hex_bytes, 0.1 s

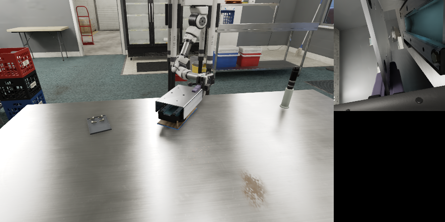R 137 398 947, -49 0 -87, -3 100 1, 4. Base. Camera 520, 0 47 88, 100 1 0

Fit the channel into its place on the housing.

7FB86E7FE800800800FFF800800800
